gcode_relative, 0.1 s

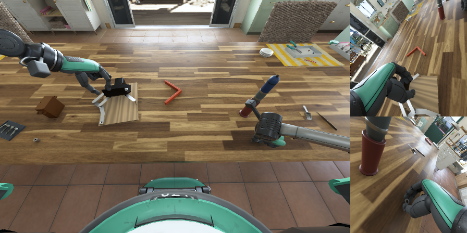R 326 -367 18, 0 1 -100, 18 -98 -1, 10, tips 15 34 124, 23 59 125, 7 58 126, -10 40 61, -21 39 55. L 468 270 192, 0 0 -100, -71 71 0, 23, tips 15 -28 125, 23 -66 126, 7 -66 126, -10 -41 65, -22 -39 59. Base. Head -1 49. Camera 137 -1 506, 54 -1 -84, -1 -100 0

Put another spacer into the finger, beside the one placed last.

T1 G91 G1 X0.0 Y0.0 Z5.0 A0.0 B0.0 C0.0 S0.0
T1 M100 (ring) 0.0 1.0 0.2
T2 G91 G1 X0.0 Y0.0 Z0.0 A0.0 B0.0 C0.0 S23.5
